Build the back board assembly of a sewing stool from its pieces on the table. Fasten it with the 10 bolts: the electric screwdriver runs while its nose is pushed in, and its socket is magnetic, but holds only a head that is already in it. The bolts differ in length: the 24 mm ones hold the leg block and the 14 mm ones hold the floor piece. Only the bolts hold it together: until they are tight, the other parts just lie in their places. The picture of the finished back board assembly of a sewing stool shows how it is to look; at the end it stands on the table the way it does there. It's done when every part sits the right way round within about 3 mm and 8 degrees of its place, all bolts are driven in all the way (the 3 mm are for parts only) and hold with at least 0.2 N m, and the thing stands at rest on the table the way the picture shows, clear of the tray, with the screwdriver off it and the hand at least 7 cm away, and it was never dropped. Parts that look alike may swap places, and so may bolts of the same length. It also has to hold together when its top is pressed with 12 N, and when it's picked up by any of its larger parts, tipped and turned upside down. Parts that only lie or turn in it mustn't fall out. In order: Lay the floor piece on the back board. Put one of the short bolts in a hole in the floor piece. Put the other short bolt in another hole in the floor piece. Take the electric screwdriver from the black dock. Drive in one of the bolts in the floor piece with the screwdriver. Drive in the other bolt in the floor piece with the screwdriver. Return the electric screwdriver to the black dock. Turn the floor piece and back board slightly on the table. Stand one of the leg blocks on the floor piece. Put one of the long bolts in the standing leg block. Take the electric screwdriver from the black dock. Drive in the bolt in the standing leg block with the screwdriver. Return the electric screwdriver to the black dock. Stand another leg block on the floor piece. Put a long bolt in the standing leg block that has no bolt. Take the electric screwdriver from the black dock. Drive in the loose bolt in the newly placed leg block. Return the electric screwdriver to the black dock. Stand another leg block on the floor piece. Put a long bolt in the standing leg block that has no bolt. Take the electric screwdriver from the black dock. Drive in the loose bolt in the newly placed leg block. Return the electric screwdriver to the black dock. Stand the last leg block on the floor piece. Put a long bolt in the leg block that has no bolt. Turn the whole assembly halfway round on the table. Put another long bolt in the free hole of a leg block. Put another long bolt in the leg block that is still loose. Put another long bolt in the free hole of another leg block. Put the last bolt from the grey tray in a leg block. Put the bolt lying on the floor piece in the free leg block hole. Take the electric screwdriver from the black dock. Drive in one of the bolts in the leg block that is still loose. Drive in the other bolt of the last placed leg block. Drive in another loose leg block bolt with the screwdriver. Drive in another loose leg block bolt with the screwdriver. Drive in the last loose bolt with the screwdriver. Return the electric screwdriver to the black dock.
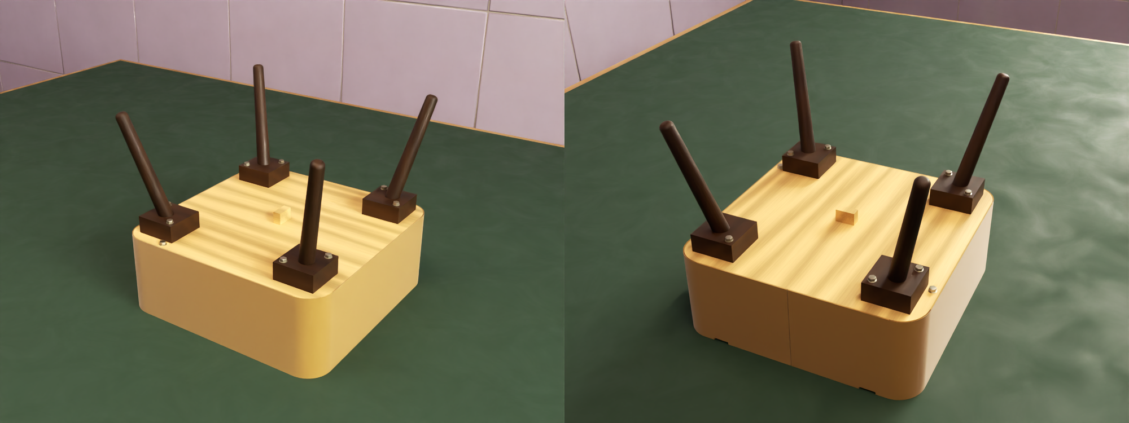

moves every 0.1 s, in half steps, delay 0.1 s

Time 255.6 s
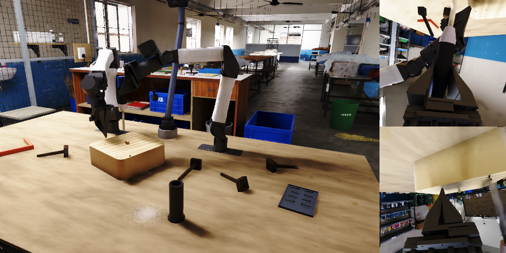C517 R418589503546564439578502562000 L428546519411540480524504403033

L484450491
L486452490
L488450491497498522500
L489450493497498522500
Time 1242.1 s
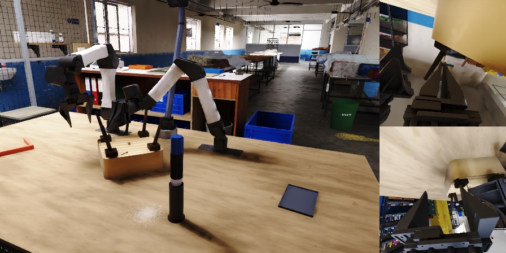C517 R390579509541578453578496562074 L418581505454510412589507454006

L503514503
L505516502
L505520502498500494500
hold
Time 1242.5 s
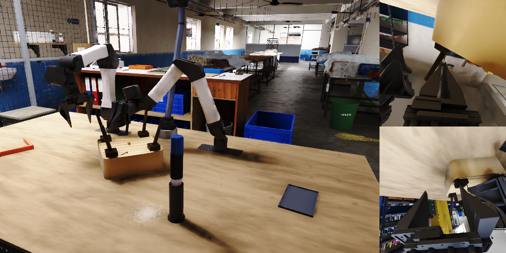C517 R390579509541578453578496562074 L418582505454510412589507454006

L505518502
hold
hold
hold
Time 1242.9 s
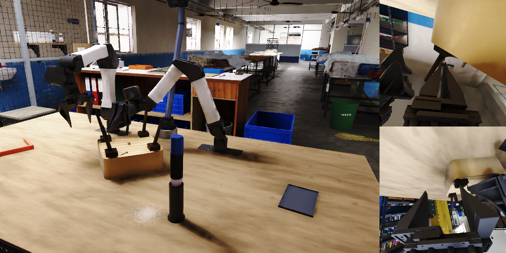C517 R390579509541578453578496562074 L418582505454510412589506454006

hold
hold
hold
hold
hold
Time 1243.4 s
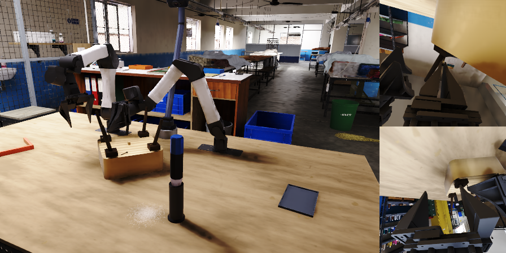C517 R390579509541578453578496562074 L418582505454510412589506454006

hold
hold
hold
hold
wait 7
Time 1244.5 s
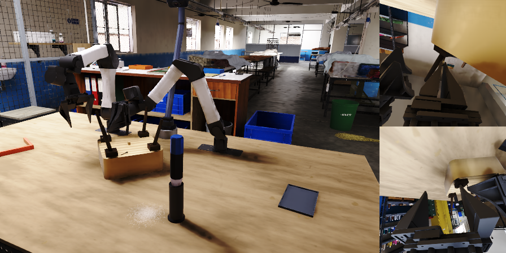C517 R390579509541578453578496562074 L418582505454510412589506454006

hold
hold
hold
hold
